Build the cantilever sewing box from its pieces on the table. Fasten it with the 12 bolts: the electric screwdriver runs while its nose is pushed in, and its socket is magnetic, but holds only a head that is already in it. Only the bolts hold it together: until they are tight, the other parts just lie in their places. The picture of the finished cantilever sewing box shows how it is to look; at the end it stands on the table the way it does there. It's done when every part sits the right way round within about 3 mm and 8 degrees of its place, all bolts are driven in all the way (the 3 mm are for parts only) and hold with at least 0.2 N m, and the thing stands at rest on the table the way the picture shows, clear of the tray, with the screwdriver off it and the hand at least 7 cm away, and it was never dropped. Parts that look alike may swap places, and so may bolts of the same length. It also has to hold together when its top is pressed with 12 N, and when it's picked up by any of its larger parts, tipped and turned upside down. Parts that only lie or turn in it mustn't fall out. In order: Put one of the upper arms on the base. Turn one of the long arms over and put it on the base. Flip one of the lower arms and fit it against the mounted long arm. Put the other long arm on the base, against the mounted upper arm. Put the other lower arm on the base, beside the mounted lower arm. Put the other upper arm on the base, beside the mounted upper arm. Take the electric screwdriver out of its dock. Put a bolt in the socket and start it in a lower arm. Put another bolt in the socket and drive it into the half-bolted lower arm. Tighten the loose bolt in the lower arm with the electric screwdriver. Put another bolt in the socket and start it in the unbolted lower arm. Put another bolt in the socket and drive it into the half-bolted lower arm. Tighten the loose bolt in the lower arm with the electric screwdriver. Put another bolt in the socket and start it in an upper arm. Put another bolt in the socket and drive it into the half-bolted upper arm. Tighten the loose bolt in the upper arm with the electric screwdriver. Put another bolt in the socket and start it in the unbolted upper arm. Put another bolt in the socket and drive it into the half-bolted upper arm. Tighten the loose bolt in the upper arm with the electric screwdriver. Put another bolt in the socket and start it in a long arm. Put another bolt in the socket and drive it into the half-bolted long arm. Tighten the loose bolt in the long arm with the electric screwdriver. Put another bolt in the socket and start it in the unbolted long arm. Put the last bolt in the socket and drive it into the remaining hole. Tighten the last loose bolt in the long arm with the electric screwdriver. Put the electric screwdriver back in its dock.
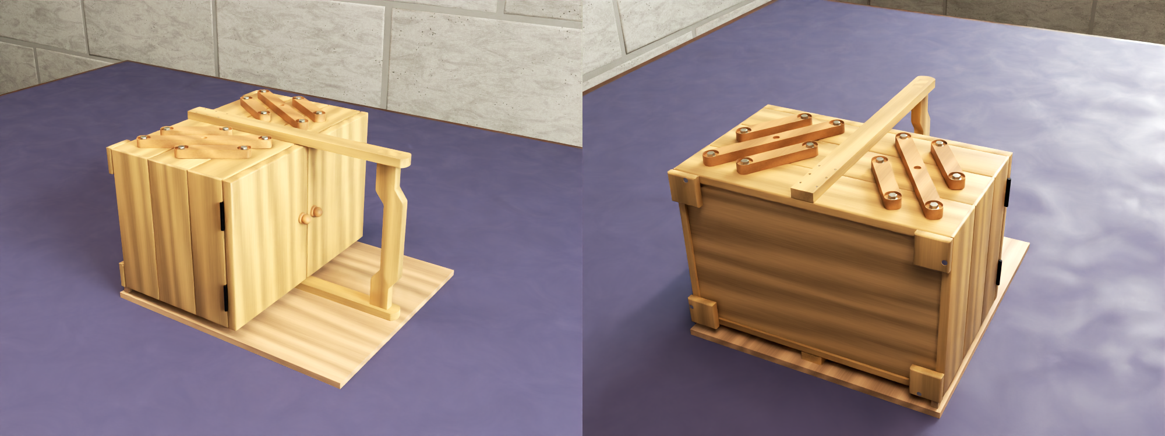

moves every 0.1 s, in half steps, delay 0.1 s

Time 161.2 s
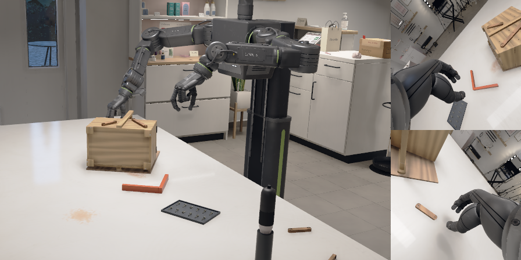C515 R419640779501600500426500433028t512519604i520560605m505560605r492534556l482533550e450557858 L493591646500600499595500532028t512481604i520440605m506440605r492467555l482467550e590549663

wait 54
R503502500
R507508496
R512518489
R520532481500498503500
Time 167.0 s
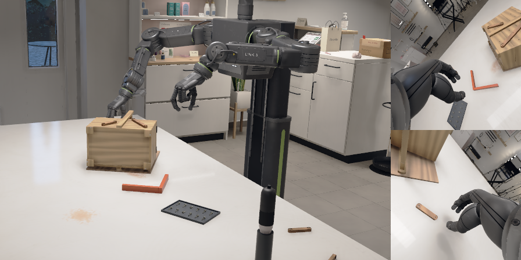C515 R419641779501600500426500433028t512519604i520560605m505560605r492534556l482533550e450557857 L493591646500600499595500532028t512481604i520440605m506440605r492467555l482467550e590549663

R526546472
R529554470
R526556472500498500500
R520550481
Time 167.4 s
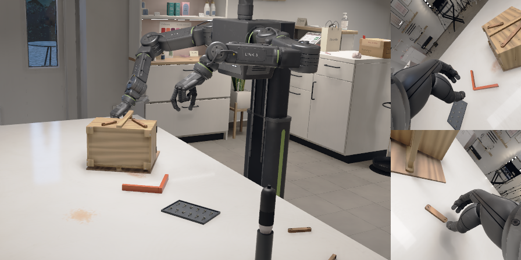C515 R423649774500600500427500432028t512519604i520560605m505560605r492534556l482533550e450564852 L493591646500600499595500532028t512481604i520440605m506440605r492467555l482467550e590549663

R513538488
R509526495
R504516499
R501508501
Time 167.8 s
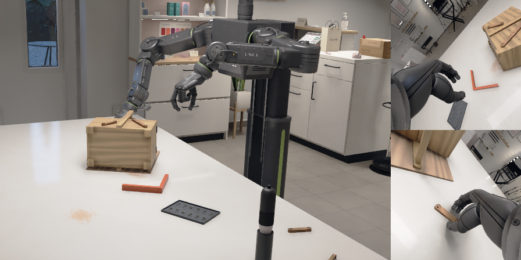C515 R425655772500600500427500432028t512519604i520560605m505560605r492534556l482533550e450568850 L493591646500600499595500532028t512481604i520440605m506440605r492467555l482467550e590549663

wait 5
R501500501
hold
R501502501
R501502501
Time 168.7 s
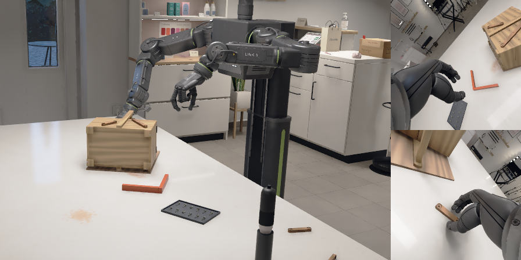C515 R425655772500600500427500432028t512519604i520560605m505560605r492534556l482533550e450568850 L493591646500600499595500532028t512481604i520440605m506440605r492467555l482467550e590549663

R501502501
R501502501
R501502501
R501504501
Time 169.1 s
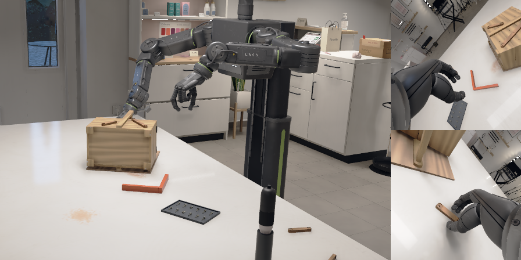C515 R425656772500600500427500432028t512519604i520560605m505560605r492534556l482533550e450569850 L493591646500600499595500532028t512481604i520440605m506440605r492467555l482467550e590549663

hold
R501502501
R501504501
hold
R501500501t501499500
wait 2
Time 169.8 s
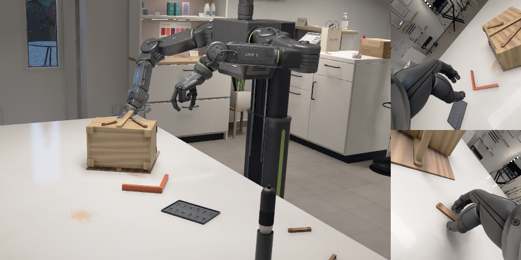C515 R425656772500600500427500432029t512519604i520560605m505560605r492534556l482533550e450569849 L493591646500600499595500532028t512481604i520440605m506440605r492467555l482467550e589549663

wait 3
Rt501502500i500498500m500498500
Rt501504500i500495500m500496500
Rm500496500
Rt500504500i500495500m500496500
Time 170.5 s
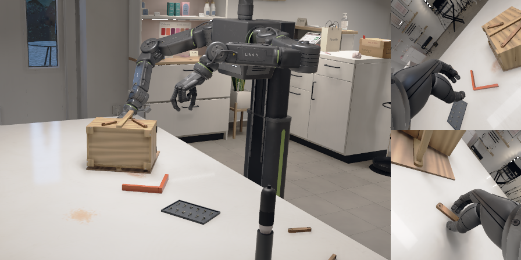C515 R425656772500600500427500432024t513520604i520557605m505558605r492534556l482533550e450569849 L493591646500600499595500532028t512481604i520440605m506440605r492467555l482467550e590549663

Rt500504500i500495500m500496500
Rt500504500i500495500m500496500
Rt500504500i500495500m500496500
Rt500505500i500495500m500496500
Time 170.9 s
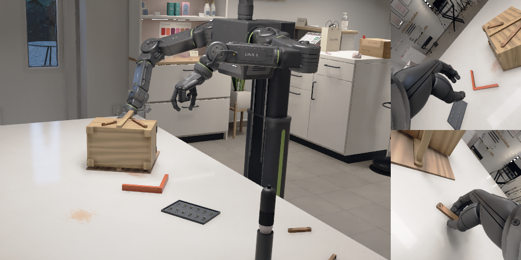C515 R425656772500600500427500432016t513524605i520551605m505553605r492534556l482533550e450569849 L493591646500600499595500532028t512481604i520440605m506440605r492467555l482467550e589549663

Rt500505500i500494500m500496500
Rt500506500i500494500m500495500
Rt500501499i500499499m500495500
Rt500505499i499497499m500500499
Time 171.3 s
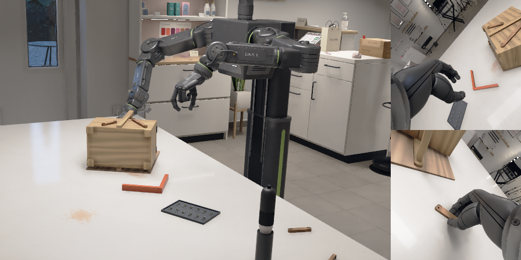C515 R425656772500600500427500432010t513525605i520547606m505548606r492534556l482533550e450569849 L493591646500600499595500532028t512481604i520440605m506440605r492467555l482467550e589549663

Rt501510497i499495498m500499498r500500499l500500499
Rt501514496i499493498m500497498r500500497l500500498
Rt501515495i499492497m500495498l501500498
Rm500494498l501501498
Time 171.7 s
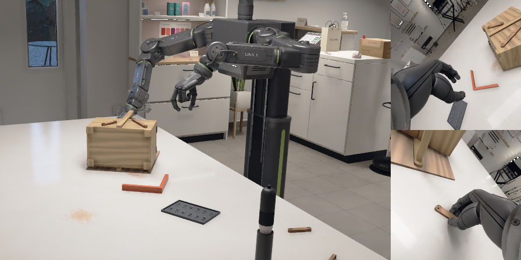C515 R425656772500600500427500432008t512527605i520547606m505549605r492534554l482533549e450569849 L493591646500600499595500532028t512481604i520440605m506440605r492467555l482467550e589549663

R501500501t502513496r500500498l501501498
Rr500500498l500500498
Rt503513496m499494497r500500498l500500498
Rr500500498l500500498
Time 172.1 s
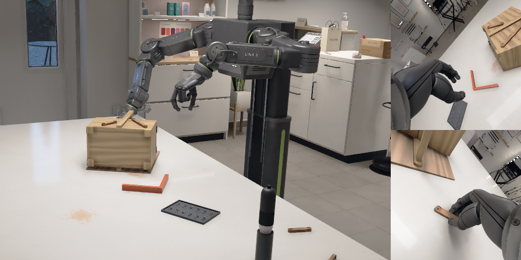C515 R425656772500600500427500432008t512527605i521546606m506549605r492534551l482534546e450569850 L493591646500600499595500532028t512481604i520440605m506440605r492467555l482467550e589549663

Rr500500498
Rr500501498l500500498
Rr500501498
Rl500501499
Rr500501498
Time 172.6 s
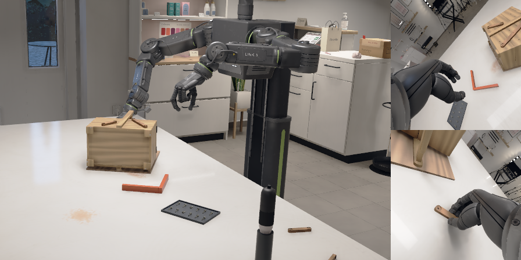C515 R425656772500600500427500432008t512527605i521546606m505548605r492535548l482534543e450569850 L493591646500600499595500532028t512481604i520440605m506440605r492467555l482467550e590549663

Ri497493497
hold
hold
hold
hold
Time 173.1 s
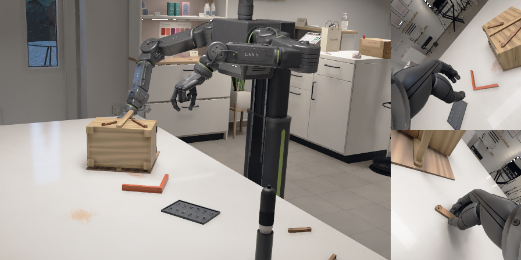C515 R425656772500600500427500432008t512527605i520547606m505548605r492536547l482535543e450569849 L493591646500600499595500532028t512481604i520440605m506440605r492467555l482467550e590549663

hold
R501494501
R501484501 L501498504
R501468501
R503452500m500495498 L503498506
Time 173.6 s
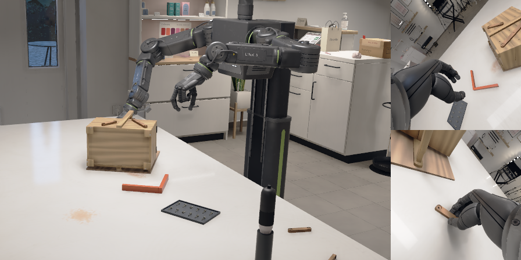C515 R425655772500600500427500432008t513527605i519547606m505548605r492536547l482535543e450568850 L492591646500600499595500532028t512481604i520440605m506440605r492467555l482467550e590549663

R503432494
R506414486500502500500
R511398476500504500500e487448501
R516388468500506500500
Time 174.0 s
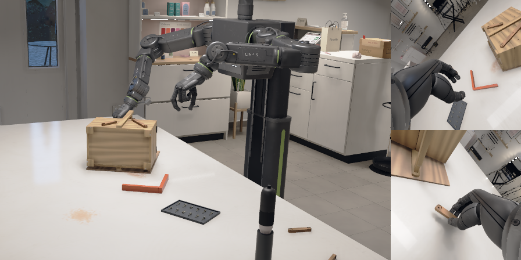C515 R425644770500600500427500432008t513527605i519547606m505548605r492536547l482535543e449562852 L493591647500600499595500532028t512481604i520440605m506440605r492467555l482467550e590549663

R519380462500506500500
R522376460500506500500 L503498503
R524376458501508499500e488442476
R524376455501508499500 Le497498500
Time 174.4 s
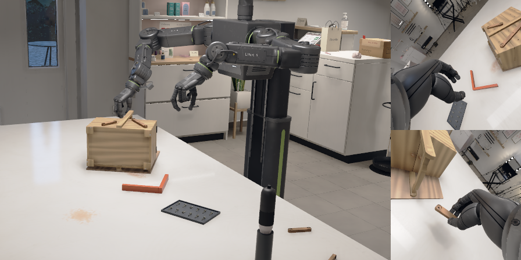C515 R428624764499600500424499435008t513527605i519547606m505548605r492536547l482535543e447553851 L493591647500600499595500532028t512481604i520440605m506440605r492467555l482467550e590549663

R525382451500508500500
R528394443500508500500e487450449
R532416429500508500500 Le496502498
R538444415500506500500e487470408
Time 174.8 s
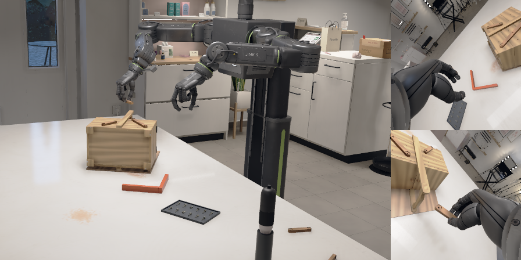C515 R432606756500600500421500439008t513527605i519547606m505548605r492536547l482535543e445545843 L493591647500600499595500532028t512481604i520440605m506440605r492467555l482467550e590548663

R544476401500506500500 Le496510498
R548494388500506500500e498492373
R553510381500508500500e508488360 Le496508498
R553514378500508500500e520484355
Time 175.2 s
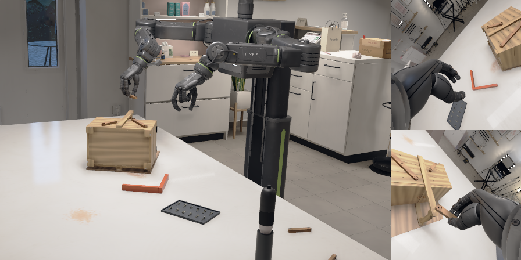C515 R439602739500600501419500442008t513527605i519547606m505548605r492536547l482535543e444543823 L493591647500600499595500532028t512481604i520440605m506440605r492467555l482467550e590548663

R556518378499508501500e531478355
R554518380499508501500 Le496504498
R554520385497508500500e549504371
R552524393497506500500
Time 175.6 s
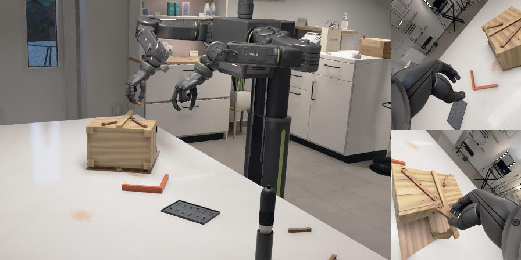C515 R448605718500600501416501446008t513527605i519547606m505548605r492536547l482535543e450542800 L493591647500600499595500532028t512481604i520440605m506440605r492467555l482467550e590549663

R544522409497506500500i499493498
R533522430
R520522457
R509518478t501513496i499492497
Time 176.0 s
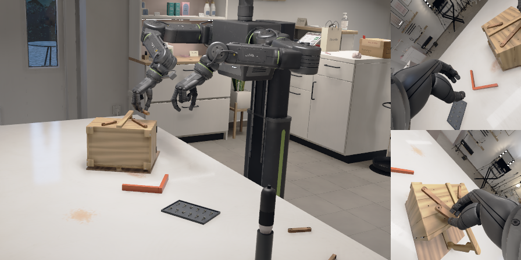C515 R455609704501600501414501448008t513527605i520547606m505548605r492536547l482535543e457545787 L493591647500600499595500532028t512481604i520440605m506440605r492467555l482467550e590550663

R503512492
R501506499499500501500
hold
hold
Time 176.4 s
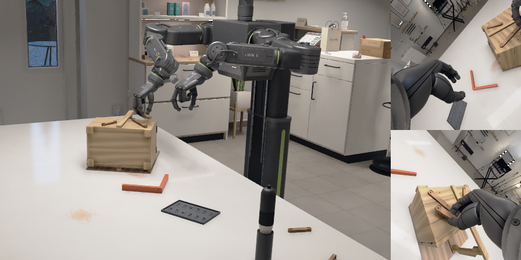C515 R455611701500600500414500448008t513527605i521546606m505548605r492536547l482535543e458546786 L493591647500600499595500532028t512481604i520440605m506440605r492467555l482467550e590550663

hold
R501498504
hold
Rt502513496
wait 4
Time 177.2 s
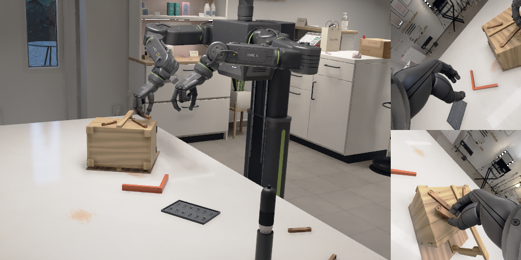C515 R455611701500600500414500448008t513527605i521546606m505548605r492536547l482535543e458546786 L493591647500600499595500532028t512481604i520440605m506440605r492467555l482467550e590550663

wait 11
R500500503500502500500
R501502504t503513496
R501504504500504500500
R501506504499504501500
R501506504499504501500t502513496
R501508504499504501500e501518499
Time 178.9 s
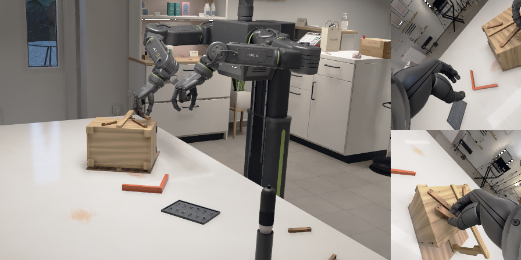C515 R455612702500600500413500450008t514527605i521547606m505548605r492536547l482535543e458547785 L493591647500600499595500532028t512481604i520440605m506440605r492467555l482467550e590550663

R501510504
R501514504 L500498503
R501514504
R500512503t501513496e501522499
